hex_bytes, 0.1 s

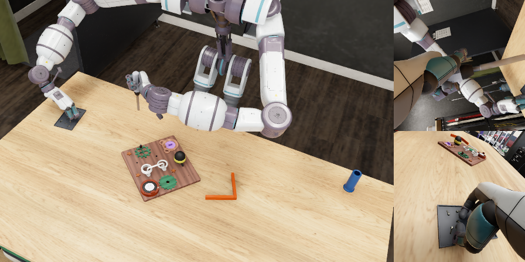R -547 1387 1397, 14 99 9, 71 -4 -71, 3, tips 24 42 133, 27 75 135, 9 54 93. L -262 1075 1284, -93 29 24, -20 16 -97, 0, tips 82 -119 97, 31 -41 81, 7 -45 72. Base. Camera 2149, 4 72 69, 100 -5 0

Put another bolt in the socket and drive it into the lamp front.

800800800800800800FFF80080D8008007F3800800800800800800800800800800FFF800800800800800800800800800800800800
